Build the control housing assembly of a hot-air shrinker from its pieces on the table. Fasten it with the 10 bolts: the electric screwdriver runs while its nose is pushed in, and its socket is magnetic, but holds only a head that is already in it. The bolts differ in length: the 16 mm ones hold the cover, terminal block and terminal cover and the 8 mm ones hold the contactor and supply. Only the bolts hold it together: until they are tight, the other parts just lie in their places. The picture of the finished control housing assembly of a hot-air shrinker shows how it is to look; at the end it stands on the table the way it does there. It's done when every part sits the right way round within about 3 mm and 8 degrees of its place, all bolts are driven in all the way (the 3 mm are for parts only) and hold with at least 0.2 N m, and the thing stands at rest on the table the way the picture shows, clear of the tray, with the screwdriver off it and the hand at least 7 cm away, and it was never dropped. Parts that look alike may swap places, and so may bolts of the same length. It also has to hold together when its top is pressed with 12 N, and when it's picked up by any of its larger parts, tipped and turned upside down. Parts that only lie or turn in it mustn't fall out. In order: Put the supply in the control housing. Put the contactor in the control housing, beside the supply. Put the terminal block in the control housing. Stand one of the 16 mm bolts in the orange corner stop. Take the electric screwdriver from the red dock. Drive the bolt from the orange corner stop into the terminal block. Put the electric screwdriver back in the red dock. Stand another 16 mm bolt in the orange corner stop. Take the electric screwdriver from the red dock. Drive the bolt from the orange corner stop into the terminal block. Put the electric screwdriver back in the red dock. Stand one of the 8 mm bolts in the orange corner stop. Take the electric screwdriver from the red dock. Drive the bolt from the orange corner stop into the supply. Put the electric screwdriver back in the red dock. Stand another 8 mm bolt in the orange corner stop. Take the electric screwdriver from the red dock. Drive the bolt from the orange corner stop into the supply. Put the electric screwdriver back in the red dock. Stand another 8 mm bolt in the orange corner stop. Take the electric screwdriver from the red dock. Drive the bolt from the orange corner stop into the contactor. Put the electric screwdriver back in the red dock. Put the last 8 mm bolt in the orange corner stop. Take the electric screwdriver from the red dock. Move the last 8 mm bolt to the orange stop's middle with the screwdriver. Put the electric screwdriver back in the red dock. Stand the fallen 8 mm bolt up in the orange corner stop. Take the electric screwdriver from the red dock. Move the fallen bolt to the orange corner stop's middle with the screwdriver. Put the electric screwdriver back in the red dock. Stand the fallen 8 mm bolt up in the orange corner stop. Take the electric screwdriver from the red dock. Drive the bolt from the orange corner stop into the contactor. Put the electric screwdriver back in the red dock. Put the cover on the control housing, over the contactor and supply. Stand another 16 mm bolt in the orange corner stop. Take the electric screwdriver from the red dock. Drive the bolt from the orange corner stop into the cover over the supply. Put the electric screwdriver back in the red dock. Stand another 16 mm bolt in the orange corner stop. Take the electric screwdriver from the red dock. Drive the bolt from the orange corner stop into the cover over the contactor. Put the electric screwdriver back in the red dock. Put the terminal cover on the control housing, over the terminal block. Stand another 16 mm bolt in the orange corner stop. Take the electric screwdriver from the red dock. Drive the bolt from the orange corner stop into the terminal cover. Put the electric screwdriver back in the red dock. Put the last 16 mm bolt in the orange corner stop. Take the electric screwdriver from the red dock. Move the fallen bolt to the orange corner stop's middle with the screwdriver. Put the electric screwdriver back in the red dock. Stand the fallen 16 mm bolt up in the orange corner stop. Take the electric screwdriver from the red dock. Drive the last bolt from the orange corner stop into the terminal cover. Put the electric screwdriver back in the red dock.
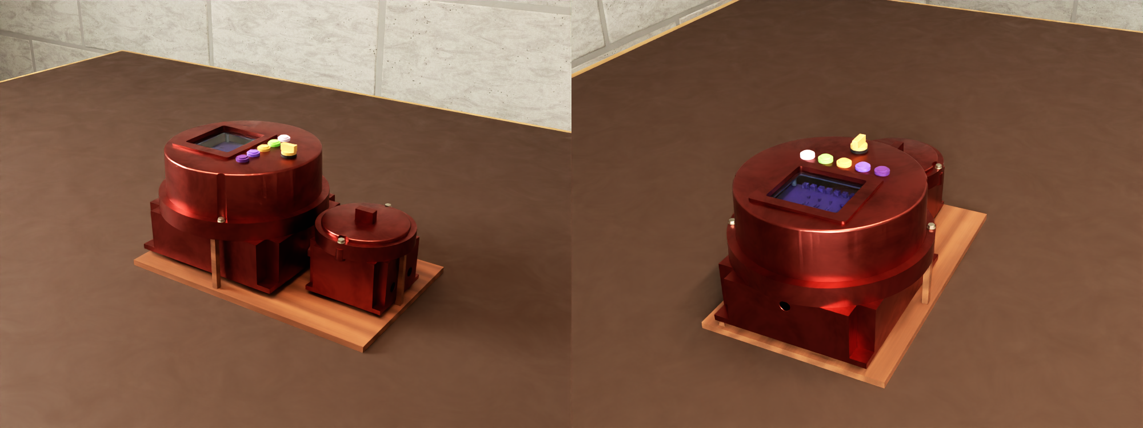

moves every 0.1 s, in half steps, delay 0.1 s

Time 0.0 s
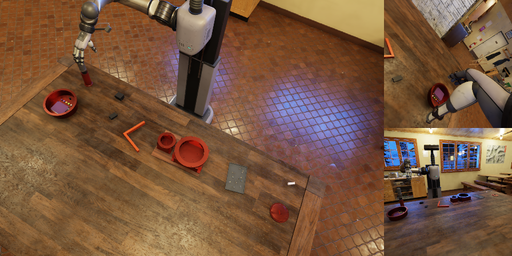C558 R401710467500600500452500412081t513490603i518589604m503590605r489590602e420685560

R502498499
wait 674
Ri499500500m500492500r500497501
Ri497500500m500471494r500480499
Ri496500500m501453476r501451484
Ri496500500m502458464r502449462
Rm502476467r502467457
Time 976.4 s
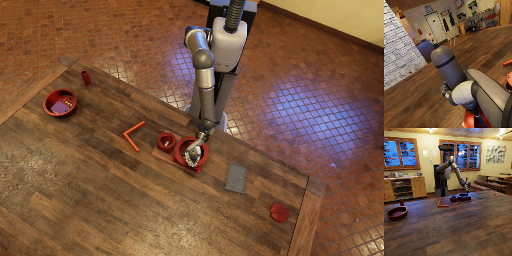C558 R529752355522536409403516483000t513541600i518545604m503546604r490545601e529670432

R502502503
R502502503
R502502503
hold
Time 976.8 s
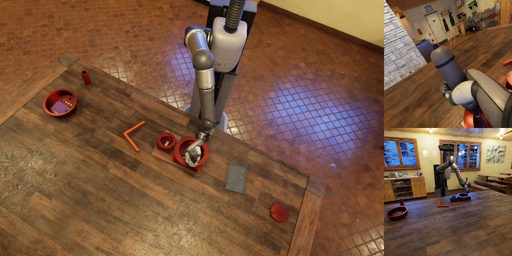C558 R529752355522536409403516483000t513541600i518545604m503546604r490545601e529671432

R502498503
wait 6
R503496505498500501500
R503494508495500503500
R505492511490500504500
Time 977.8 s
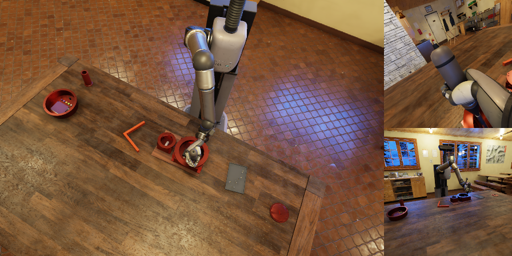C558 R529753355522536409403516483000t513541600i518545604m503546604r490545601e529671432

R507490515489500505500e495508496
R509490518487498506500
R510492520487500506500e490512495
R509492523487500506500
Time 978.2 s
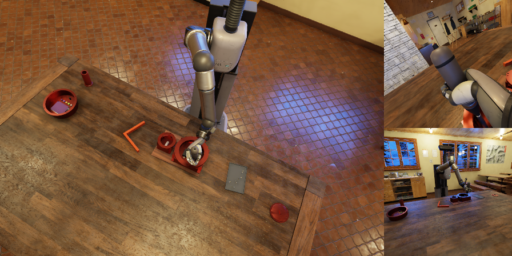C558 R530752357521530407402512482000t513541600i518545604m503546604r490545601e529672431

R509492523487500506500
R510492520488500507500
R508494516488500507500e500514496
R505496511
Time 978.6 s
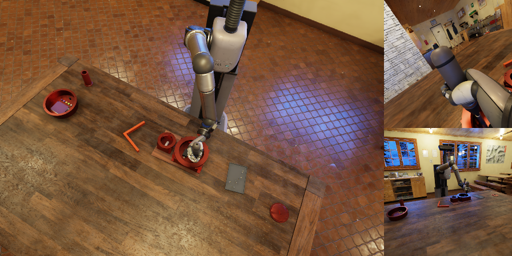C558 R532751360520523405402507481000t513541600i518545604m503546604r490545601e530674431

Re481510495
hold
hold
R502496503
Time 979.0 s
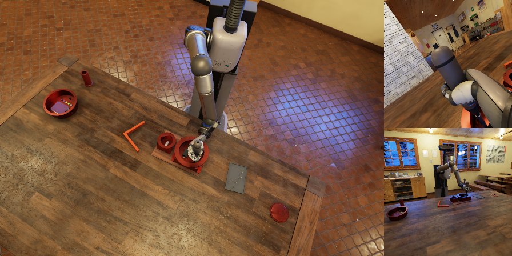C558 R532750362520520404402504481000t513541600i518545604m503546604r490545601e527676430

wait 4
R501498502t506508497i498490495m500498499r500499500
R501502502t507517491i498484491m501495497r500497499
R502506503
R502510503t508517491
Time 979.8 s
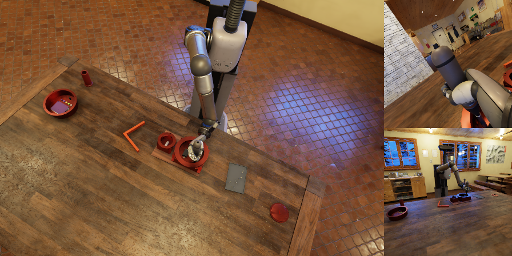C558 R532750362520520404402504481000t513542599i517545604m503545603r490544601e527676430

Ri498484491
Rt508516491m500496498
Ri498483491m500495498
hold
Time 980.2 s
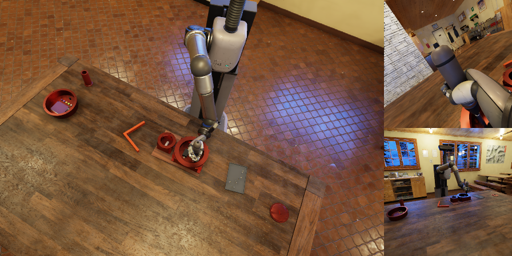C558 R532751362520521404402504481000t513543599i519544603m504545603r490543601e527677430

R501506502
Rt509516490
hold
R501506502
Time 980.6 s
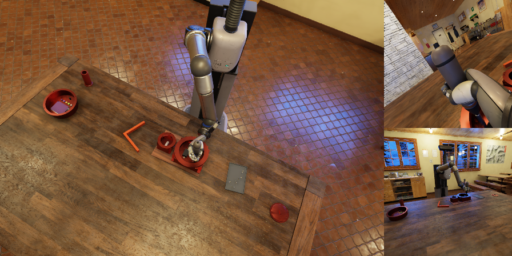C558 R532751362520521404402504481000t513543599i518545603m504544603r490543601e527677430

Rt509516491
hold
R501506502
hold
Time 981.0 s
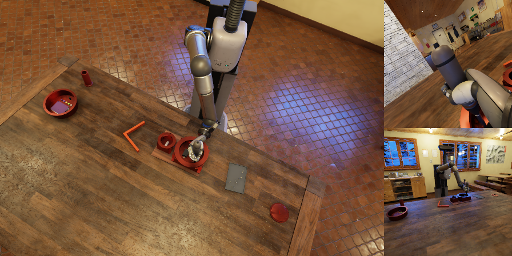C558 R532752362520521404402504481000t513543599i518545603m504544603r490543601e527677430

hold
R501506502t510517490
hold
hold
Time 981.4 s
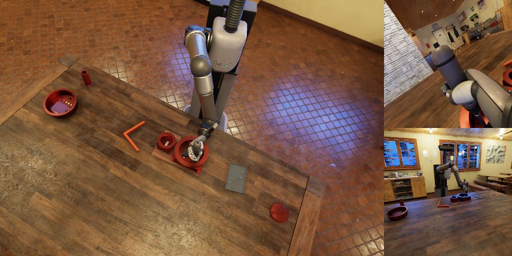C558 R532752362520521404402504481000t513543599i518545604m504544603r490543601e527677430

R501506502i499482490
hold
hold
R501506502
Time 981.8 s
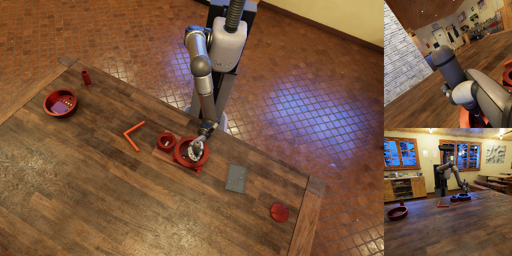C558 R532752362520521404402504481000t513543599i518545604m504544603r490543601e527677430

Rr500500501
Ri499481490
hold
R501506502r500498499
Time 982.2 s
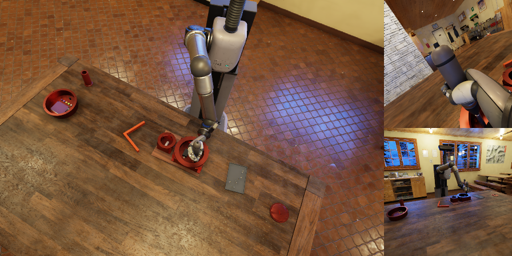C558 R532752362520521404402504481000t513543599i518545604m504544603r490544602e527677430

Rt511517491
hold
Rt511517490r500499500
R504506502
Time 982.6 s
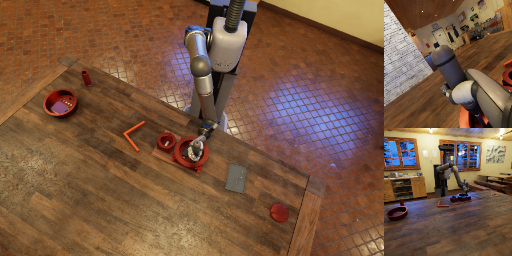C558 R532752362520521404402504481000t513543600i517545604m504544603r490542601e527677430

hold
Ri499480489
R501506502
hold
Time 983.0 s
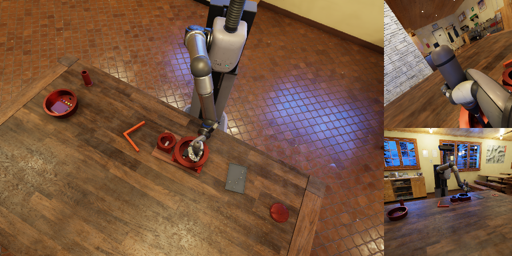C558 R532752362520521404402504481000t513543600i518545604m504544603r489543601e527678430

hold
R501506502
hold
hold
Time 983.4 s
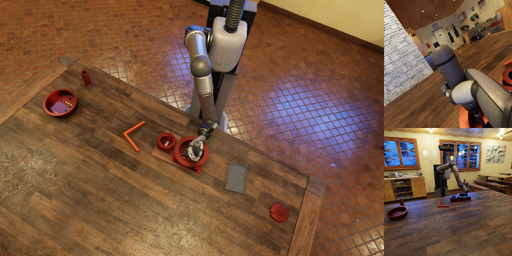C558 R532752362520521404402504481000t514543599i518545604m504544603r489543601e527678430

Rt511516491
hold
R503508501
Ri499479488
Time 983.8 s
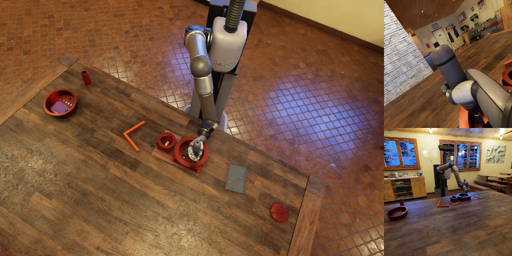C558 R532752362520521404402504481000t514543600i518545604m504543602r489543601e527678429

R501506502
hold
hold
hold
hold
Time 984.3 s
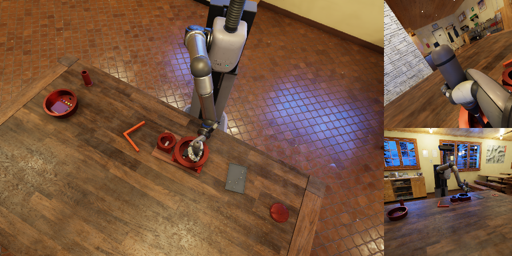C558 R532753362519521404402504481000t514543600i518545604m504543602r489543601e527678429

hold
Re410544492
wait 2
R503502501
R503496501
R503490501
R501486502
R500480500
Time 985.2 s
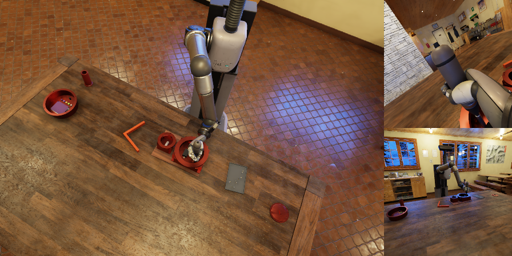C558 R532752362520521404402504481000t513543600i518545604m504543602r489543601e527677430

R499468498
R500452500
R498438501
R501434502
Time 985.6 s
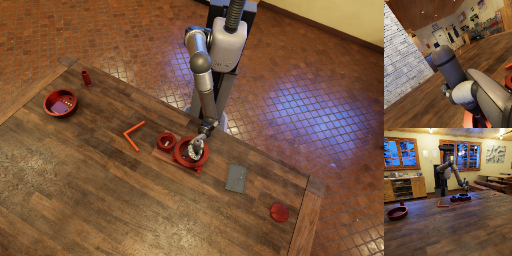C558 R532746361520520404402504481000t513543600i518545604m504543602r489543601e527673431

R503442501
R503458501
hold
hold
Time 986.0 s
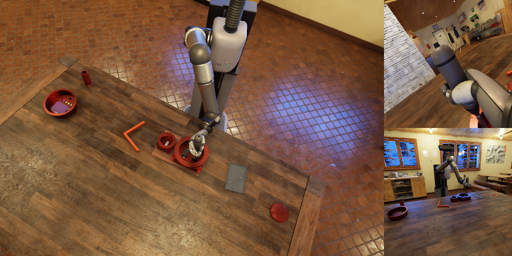C558 R532737361520520404402504481000t513543600i518545604m504543602r489543601e525665434

hold
R501496502
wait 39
Rr500500501
hold
hold
hold
R500496504t511514493i499481490m500497499
R491494508500502500500t510510495i499484492m500498499
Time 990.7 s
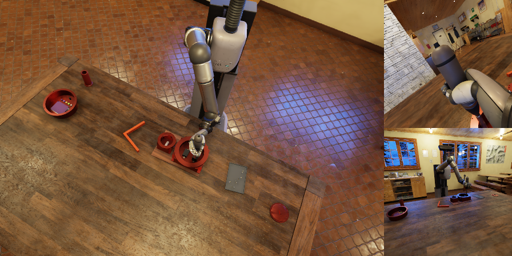C558 R532737361520520404402504481000t513543600i518545604m504543602r489544603e525664434

R479488515500506500500t509508497i499486494m500499500
R456484525501510502500t508506498i499488494
R437482535501514502500t507505498i499488495m499500500r501500500
R417480544501518502500t506505498i499489495
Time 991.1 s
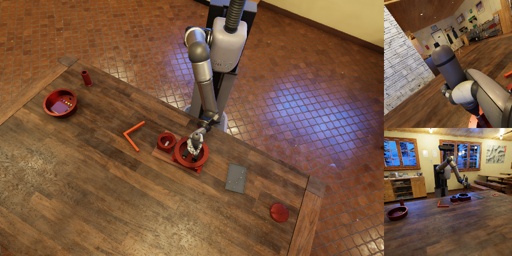C558 R528735363517520404401504484000t514542600i517546604m504544603r489544603e523663435

R405478552500522500500t506504499i499490496m500501500
R397478554501524502500e462470521
R394480554501524502500t506504499
R392482553501524502500t506504499i500491496r499500500
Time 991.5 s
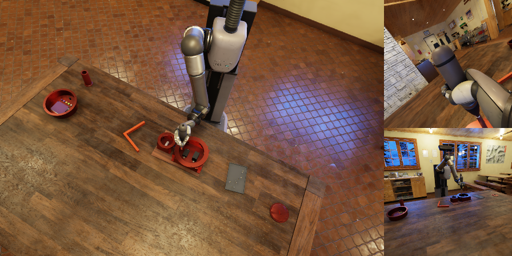C558 R512732371505520402400504496000t513541601i516546604m503544603r490544603e516658439

R392486553500524500500
R393490555501526502500
R393494555501526502500
R396498555501524502500
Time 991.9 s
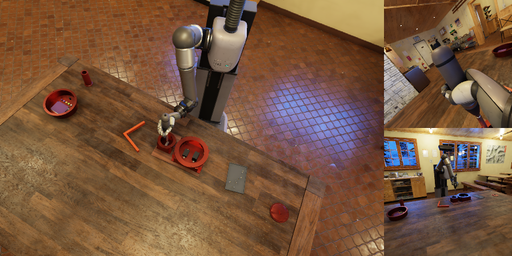C558 R492730381490520403401503511000t513540601i516546604m504545603r489544603e508654443

R397500557501524502500e461498520
R397500557501524502500
R398500559501526502500
R400500562500524500500
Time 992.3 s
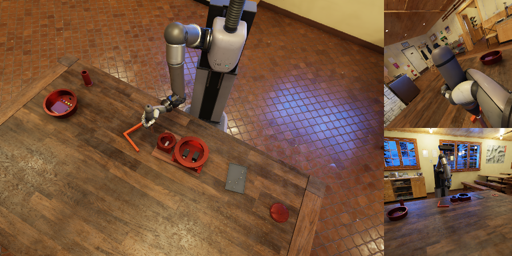C558 R472731391476520405403502525000t513540601i516546604m504545603r489544603e500653447

R400502567501524502500t505504499
R401500571501524502500
R404498573501524502500
R406496577500526500500e466498526
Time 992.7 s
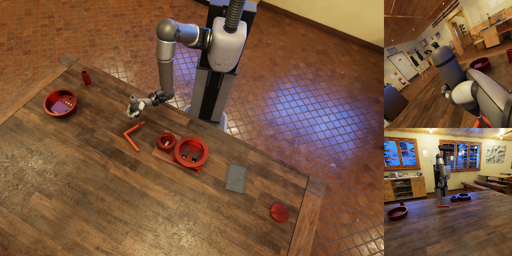C558 R453731403462520410408502539000t513540601i516546604m504545603r489544603e492653451

R410494579500524500500
R414492582501524502500
R416490585501524502500
R417492587501524502500
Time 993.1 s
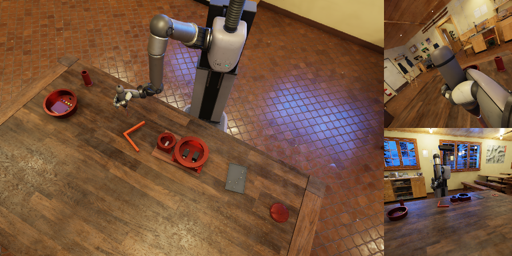C558 R436731418449519416415502552000t513540601i516546604m504545603r489544603e486653457

R420492587500524500500
R421492589501524502500
R422490591501524502500
R422488591501524502500
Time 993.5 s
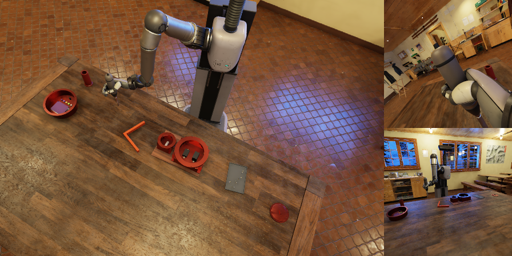C558 R421730434437519424423501564000t513540601i516546604m504545603r489544603e481653463

R425486591500524500500
R425486591500524500500
R425488591500524500500
R422488591501524502500
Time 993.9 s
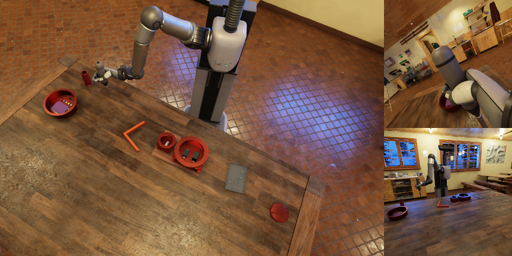C558 R406729451427518434433501574000t513540601i516546604m504545603r489544603e476653468

R422488591503524501500
R422488591503524501500
R425488591500524500500
R427488590500522500500
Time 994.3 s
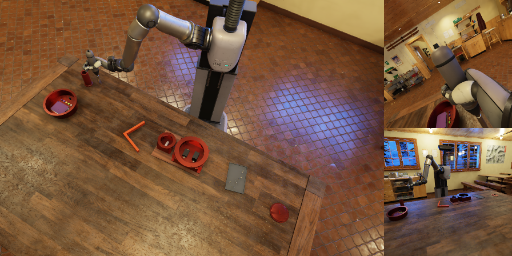C558 R392727468418518445444500583000t513540601i516546604m504545603r489544603e472655473

R427488588500522500500
R433490582500522500500t505503499
R439492573500520500500
R452494556500516500500
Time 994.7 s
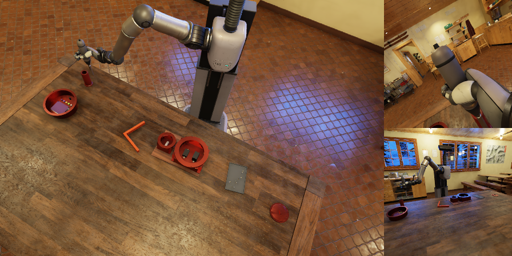C558 R378726484412518457456500590000t513540601i516546604m504545603r489544603e468659478

R466494540503512501500
R483494522
hold
R501494502
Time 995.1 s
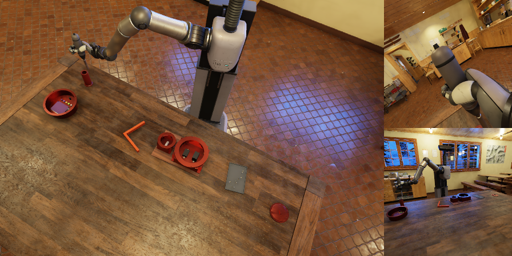C558 R371726493408517464463500593000t513540601i516546604m504545603r489544603e465662480

R502496499499500498500
hold
hold
R504496500r501499499
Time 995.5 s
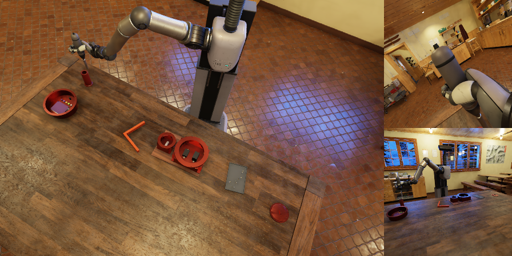C558 R370726493408518464464500593000t513540601i516546604m504545603r489544603e465662480

hold
hold
hold
Rr500501500
hold
hold
hold
Rt505503500r500499499
hold
hold
hold
Rt506504499r500501501
hold
hold
Rr500499500
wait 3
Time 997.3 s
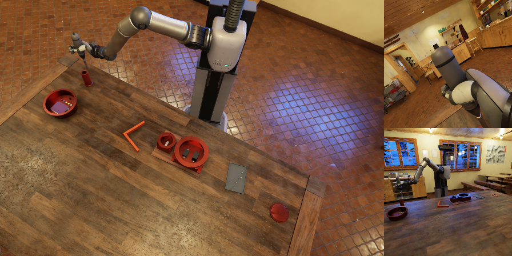C558 R370726493408517464464500593000t513540601i516546604m504545603r490544602e465662480

hold
hold
hold
hold
Rt506505499
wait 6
Rt506505498
hold
hold
hold
hold
hold
Rr500501500
hold
hold
hold
Rr500499499
hold
R493502497500500500500
R484512493
R478522490499500503500
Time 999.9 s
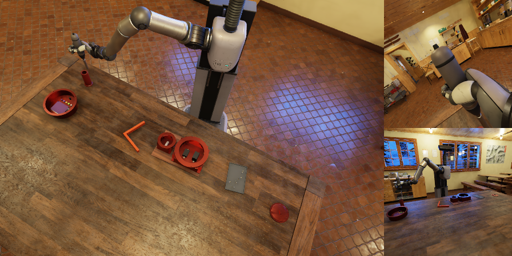C558 R369726493408517464464500593000t513540601i516546604m504545603r490544601e465663480

R478528490
R484532493
R494538494
R502546499
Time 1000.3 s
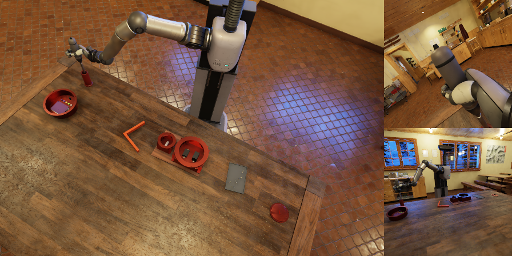C558 R365732491408516464464500593000t513540601i516546604m504545603r490544601e461669481

R503552501t506504499
R504556502
R503556501
R503550501500500500500
